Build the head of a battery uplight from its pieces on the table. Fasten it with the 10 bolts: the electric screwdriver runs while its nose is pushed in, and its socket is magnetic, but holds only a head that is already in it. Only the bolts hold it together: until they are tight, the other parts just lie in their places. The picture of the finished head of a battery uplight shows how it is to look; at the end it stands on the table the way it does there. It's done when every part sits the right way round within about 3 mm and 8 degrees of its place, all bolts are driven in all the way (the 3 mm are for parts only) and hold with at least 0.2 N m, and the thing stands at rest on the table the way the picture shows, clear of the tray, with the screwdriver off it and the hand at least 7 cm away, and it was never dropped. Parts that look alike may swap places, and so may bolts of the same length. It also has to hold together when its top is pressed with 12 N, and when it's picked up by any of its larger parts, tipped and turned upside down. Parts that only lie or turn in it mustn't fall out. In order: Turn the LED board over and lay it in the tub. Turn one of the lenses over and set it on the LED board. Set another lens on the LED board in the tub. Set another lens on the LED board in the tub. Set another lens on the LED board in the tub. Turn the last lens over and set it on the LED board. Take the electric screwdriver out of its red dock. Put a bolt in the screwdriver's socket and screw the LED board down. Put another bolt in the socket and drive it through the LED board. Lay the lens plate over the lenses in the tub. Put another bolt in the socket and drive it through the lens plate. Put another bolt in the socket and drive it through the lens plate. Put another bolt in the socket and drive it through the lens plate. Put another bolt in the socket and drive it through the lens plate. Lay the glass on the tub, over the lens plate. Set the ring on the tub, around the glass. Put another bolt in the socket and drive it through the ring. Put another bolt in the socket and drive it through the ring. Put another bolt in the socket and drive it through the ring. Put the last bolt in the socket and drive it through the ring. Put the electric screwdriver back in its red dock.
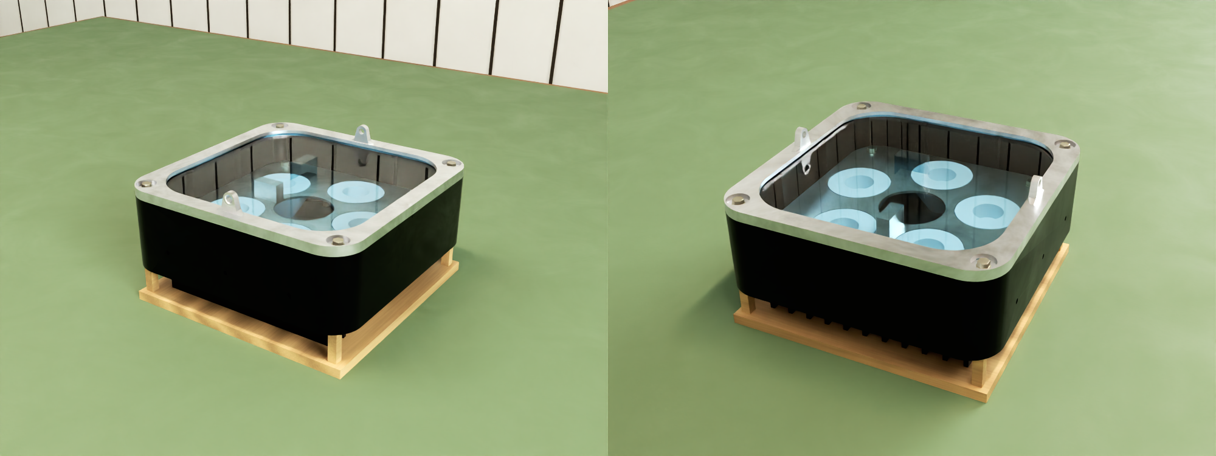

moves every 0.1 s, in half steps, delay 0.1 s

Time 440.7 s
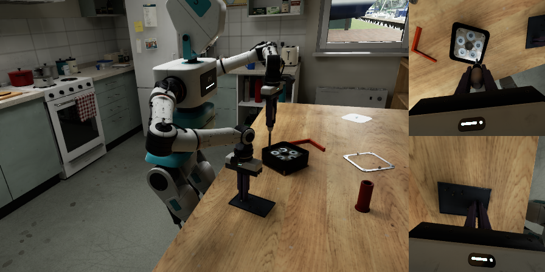C522 R529660473501600499421501561006e464580438 L570613541500600500441500420029e576542616

hold
hold
hold
L498500499
L493504501
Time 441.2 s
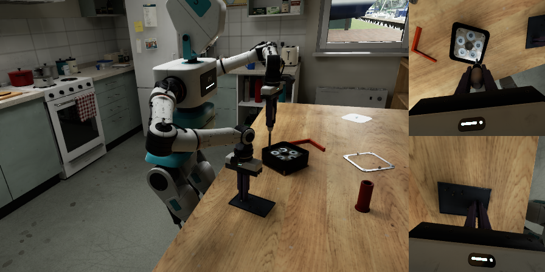C522 R529660473501600499421501561006e464580438 L569613541500600500441500420029e576542616

L486510504
L491512504
L497510501
L501508498
